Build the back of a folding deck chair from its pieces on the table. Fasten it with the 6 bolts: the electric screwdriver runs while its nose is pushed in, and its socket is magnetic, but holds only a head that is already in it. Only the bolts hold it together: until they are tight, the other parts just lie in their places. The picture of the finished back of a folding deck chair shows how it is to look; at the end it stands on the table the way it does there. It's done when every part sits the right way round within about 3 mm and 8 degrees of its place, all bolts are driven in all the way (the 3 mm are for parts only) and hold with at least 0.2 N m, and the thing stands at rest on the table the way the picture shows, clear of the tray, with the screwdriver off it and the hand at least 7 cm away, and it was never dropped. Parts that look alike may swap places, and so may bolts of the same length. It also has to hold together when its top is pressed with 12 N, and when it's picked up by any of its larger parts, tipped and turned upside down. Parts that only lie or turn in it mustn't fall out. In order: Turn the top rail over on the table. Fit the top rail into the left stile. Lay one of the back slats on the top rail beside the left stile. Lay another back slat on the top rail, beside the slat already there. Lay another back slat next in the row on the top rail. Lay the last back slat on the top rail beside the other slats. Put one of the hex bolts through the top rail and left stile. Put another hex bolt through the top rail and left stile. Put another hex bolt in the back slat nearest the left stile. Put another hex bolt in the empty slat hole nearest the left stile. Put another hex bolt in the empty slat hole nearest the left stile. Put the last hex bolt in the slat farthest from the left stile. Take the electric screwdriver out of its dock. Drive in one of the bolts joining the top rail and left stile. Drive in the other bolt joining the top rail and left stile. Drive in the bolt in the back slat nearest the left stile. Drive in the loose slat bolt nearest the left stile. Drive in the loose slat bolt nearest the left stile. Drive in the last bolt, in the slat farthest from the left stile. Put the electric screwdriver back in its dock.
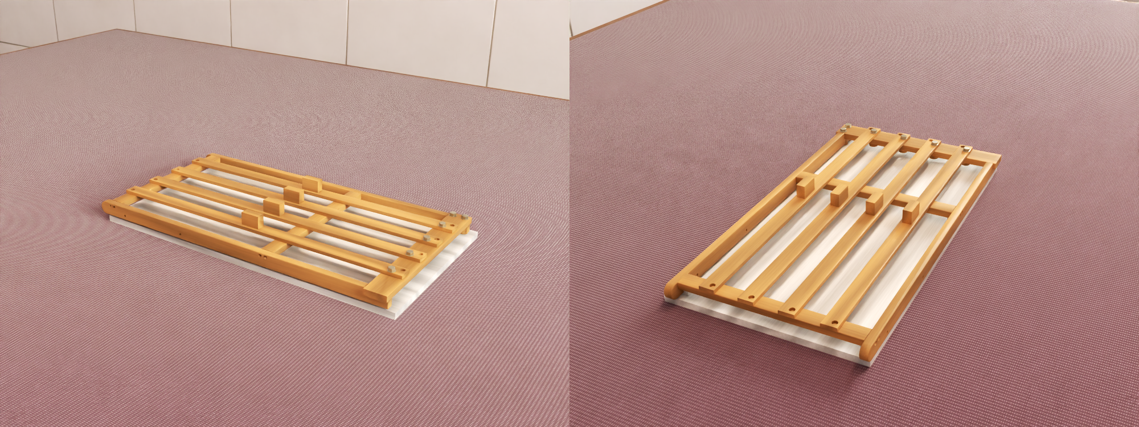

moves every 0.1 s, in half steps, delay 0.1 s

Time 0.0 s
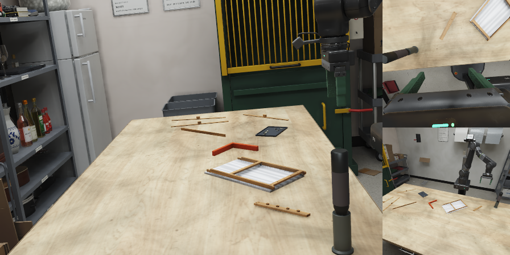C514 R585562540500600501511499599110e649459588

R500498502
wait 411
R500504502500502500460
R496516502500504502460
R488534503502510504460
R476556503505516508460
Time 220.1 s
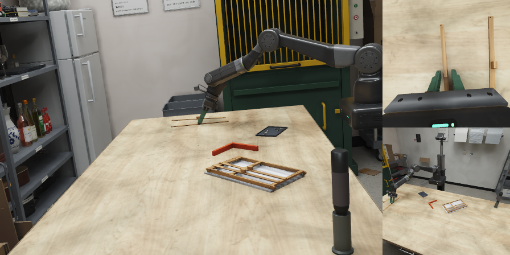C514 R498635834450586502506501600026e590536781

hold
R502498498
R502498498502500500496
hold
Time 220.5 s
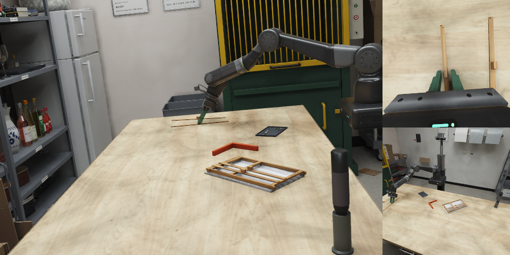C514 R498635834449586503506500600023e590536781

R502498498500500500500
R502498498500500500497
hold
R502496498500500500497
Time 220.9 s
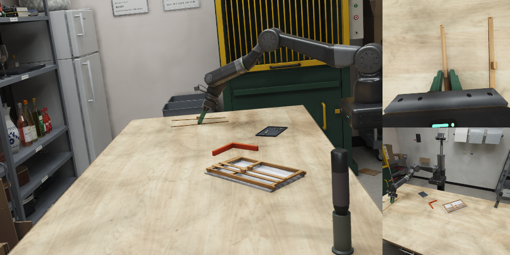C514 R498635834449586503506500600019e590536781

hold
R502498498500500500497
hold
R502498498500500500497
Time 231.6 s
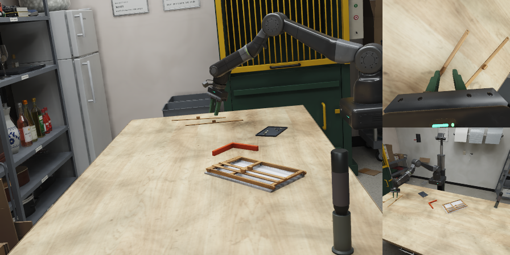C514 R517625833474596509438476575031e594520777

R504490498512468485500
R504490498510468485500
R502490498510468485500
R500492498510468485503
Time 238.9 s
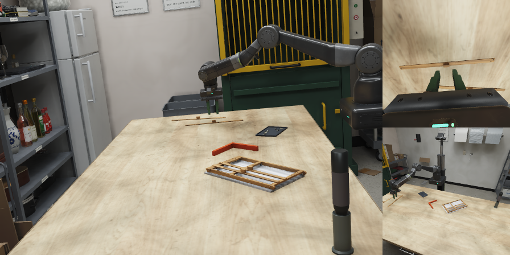C514 R517626833500599517400499506030e587532773

R500536502
R502520500
R502508498
R500506498
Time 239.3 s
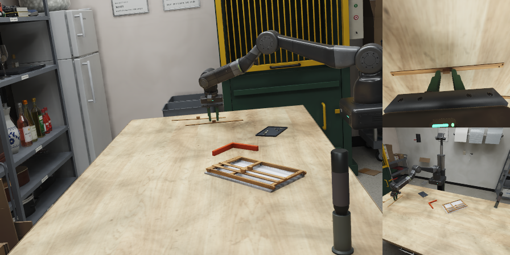C514 R517634833500599517400499506027e586538774

R500502498502500500500
hold
R502496498500500500503
R502496498500500500497
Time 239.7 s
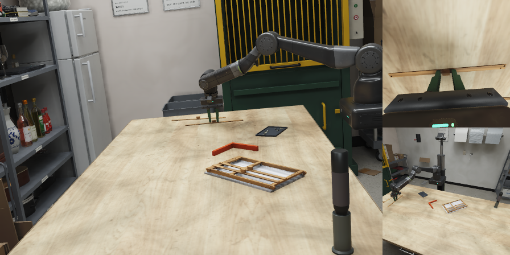C514 R517635833501598517400500506027e585539774

hold
hold
R502498500500500500497
hold
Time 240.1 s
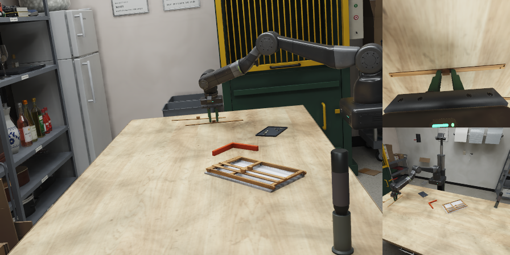C514 R517635833501599517400500506024e585539774

R502498498500500500497
hold
R502498498500500500497
hold
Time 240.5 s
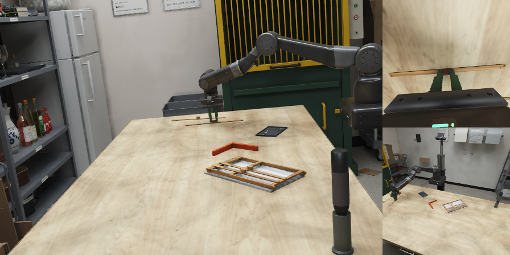C514 R517635833501599517400500506018e585539774

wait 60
R502494498
R500482498
R502466496
R504446481500502502500
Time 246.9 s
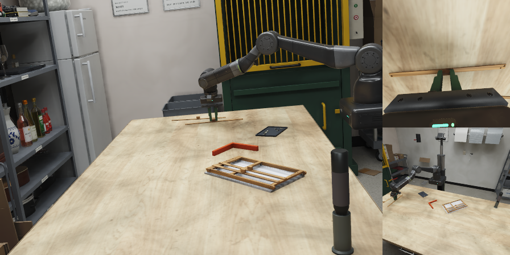C514 R517632833501599517400500506017e586537774

R508434461500506502500
R511444432500508500500
R514468410500510498500
R515484400500512500500
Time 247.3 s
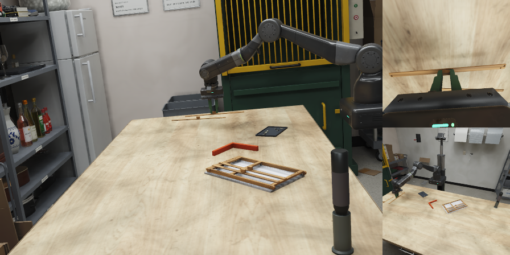C514 R519621820501599517401499512017e588521766

R515492398498512500500
R512494396498512500500
R512496396498512500500
R513498398498512500500
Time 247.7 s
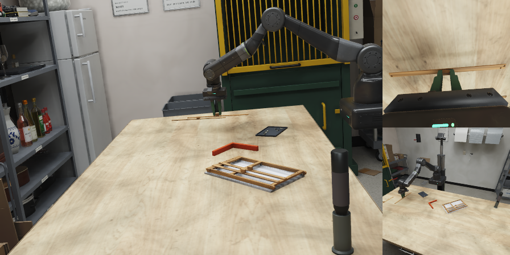C514 R521620800502599516402499520017e589513757

R511498400500512498500
R513500398500510498500
R514500396498510500500
R517500398498512500500
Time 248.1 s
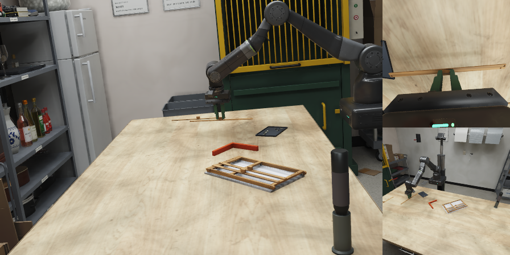C514 R524620774504599515404500529017e590506741

R515500398498512500500
R513500398498512500500
R513498400500512500500
R515498400500512500500
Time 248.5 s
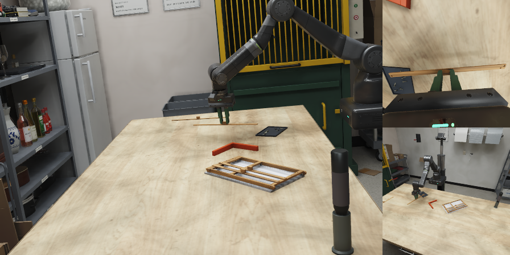C514 R527621755506599515407500537017e591503732

R517498398498512500500
R517498398498510498500
R515498398500510498500
R515498398500512500500
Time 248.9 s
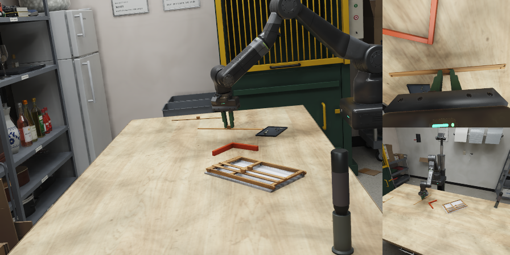C514 R530620729508599514411500546017e594501716

R515496398498512500500
R515496400498512500500
R513498400500512500500
R515498400500512500500
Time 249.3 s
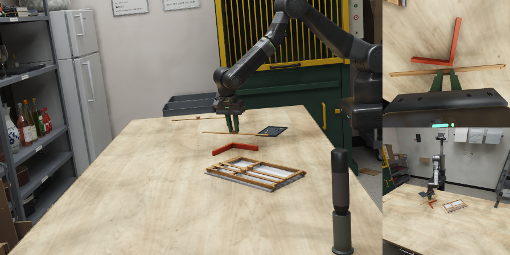C514 R533620709508599513415500553017e596501707

R517498401498512500500
R515498404498512498500
R513498404500510498500
R513498402500510500500
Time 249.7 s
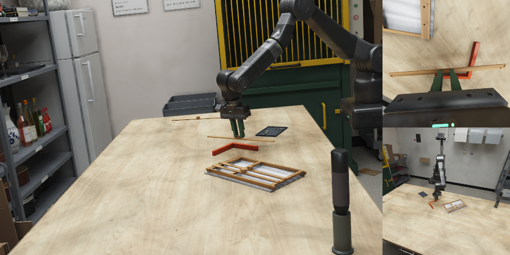C514 R536620684511599513421501561017e600504692

R515498400498512500500
R515498402498512500500
R515496402500512500500
R515496400500512500500
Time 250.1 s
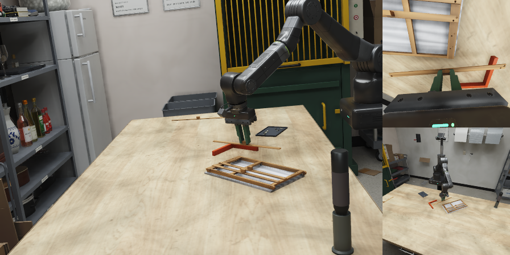C514 R538620664511599512426500567017e602507683

R513496398500512500500
R513498398498512500500
R511502402498510498500
R512516412500510498500
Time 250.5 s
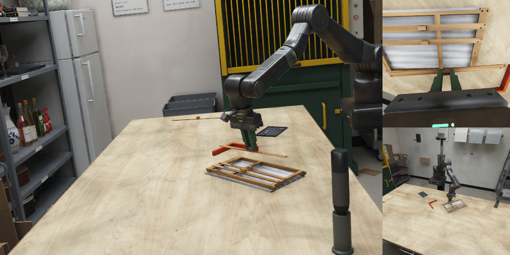C514 R541620641513599511433501574017e605514672

R514528426500508500500
R511528458
R505520489498502500500
R500512502
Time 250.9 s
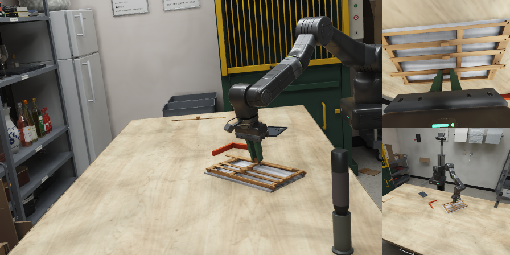C514 R543625628514598511436501577017e606524664

R500508502
hold
hold
hold
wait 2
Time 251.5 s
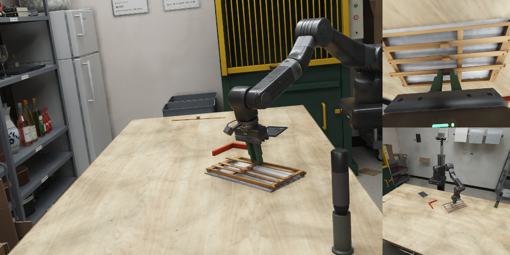C514 R543627628514598510436501577017e606526664

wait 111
R500502504500500502500
R500506504
R502506504500500502500
R502504502
R500502502500500502500
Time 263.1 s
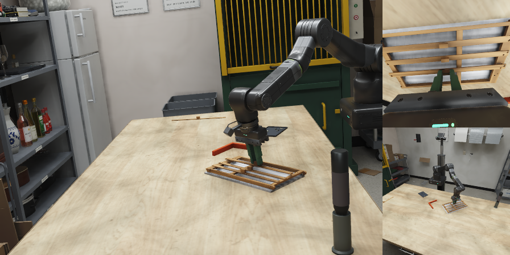C514 R543628629513599510436500577017e606526663

hold
R502498502
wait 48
R502500502
R502502502
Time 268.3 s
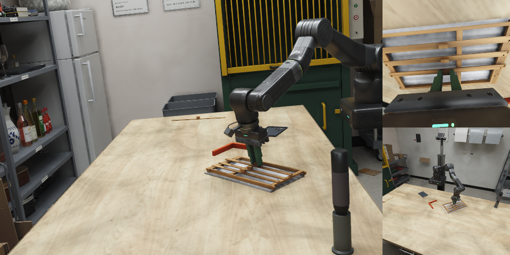C514 R543629629512599511436500577017e606526663

R502504500
R502506500
R502504500
hold
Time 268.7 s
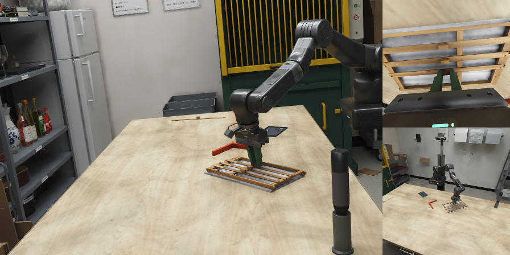C514 R543630629512599511436500577018e605527663

hold
hold
hold
hold
